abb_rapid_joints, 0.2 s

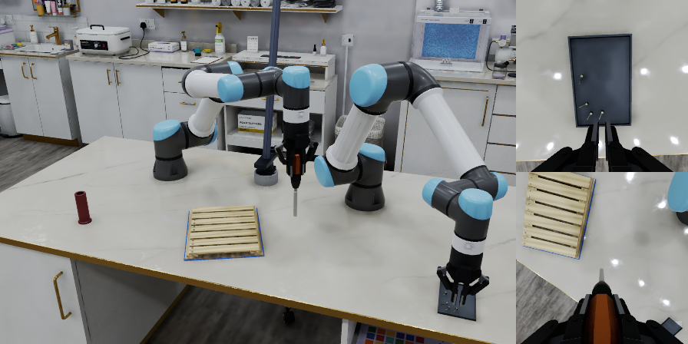R joints 49 45 35 81 90 11, 476 264 297, 1 2 -100, -62 78 0, 30. L joints -43 31 95 126 90 -46, 622 753 58, 0 0 -100, 5 100 0, 8. Camera 1807 642 905, -85 -32 -41, -34 94 -2
T_ROB_R: MoveAbsJ [49.1,44.9,34.7,80.5,90.0,10.7], vmax, fine, tool0;
T_ROB_R: g_MoveTo 30.2;
T_ROB_L: MoveAbsJ [-42.5,31.1,94.7,125.8,90.0,-45.6], vmax, fine, tool0;
T_ROB_L: g_MoveTo 8.0;

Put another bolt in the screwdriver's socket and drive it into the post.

T_ROB_R: MoveAbsJ [49.1,45.4,34.0,80.6,90.0,10.8], vmax, fine, tool0;
T_ROB_R: g_MoveTo 21.3;
T_ROB_L: MoveAbsJ [-42.5,31.1,94.6,125.8,90.0,-45.6], vmax, fine, tool0;
T_ROB_L: g_MoveTo 9.0;
